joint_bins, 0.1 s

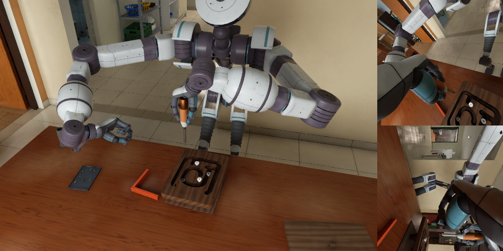R joints 119 60 -107 86 -23 108 5, 585 -297 188, -20 84 -50, -97 -10 22, 0, tips 24 51 133, 28 67 135, 9 55 82. L joints 114 31 -69 110 -68 81 134, 563 -63 315, 10 -2 -100, 57 82 4, 24, tips 20 -33 153, 34 -77 154, 8 -78 154. Torso joints 396. Base. Camera 1540 242 971, -79 -23 -56, -27 96 -2

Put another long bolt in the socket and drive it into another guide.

131 129 125 124 119 122 143 0 128 128 128 128 128 128 128 128 128 124 134 128 130 127 128 123 21 128 128 128 128 128 128 128 128 128 128 128 128 128
